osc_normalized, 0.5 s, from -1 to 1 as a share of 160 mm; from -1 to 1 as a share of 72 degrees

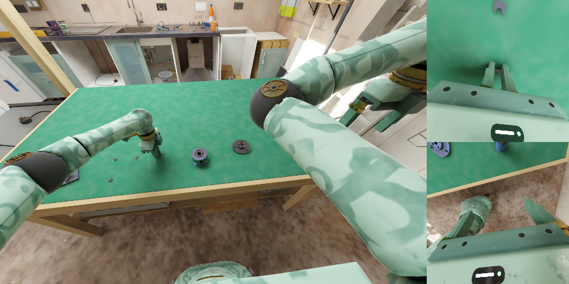R 395 -412 307, 0 0 -100, 0 -100 0, 110. L 608 213 12, 0 0 -100, 99 -10 0, 15. Base. Camera 169 -9 553, 67 -7 -74, -11 -99 0

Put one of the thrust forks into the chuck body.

[0.000, 0.000, 0.000, 0.000, 0.000, 0.000, -1.00, -0.001, -0.017, 0.073, 0.014, -0.003, -0.018, 1.00, 0.000, 0.000, 0.000]
